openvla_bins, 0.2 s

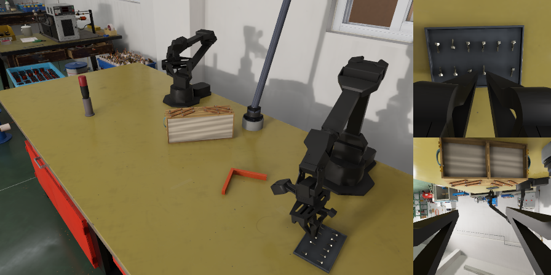R -111 -285 1367, 32 73 -60, 94 -15 32, 66. L 288 262 806, 14 92 36, -69 35 -63, 11. Camera 664, 1 -86 -50

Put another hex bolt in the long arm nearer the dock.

128 128 128 128 128 128 255 128 130 129 128 128 128 43
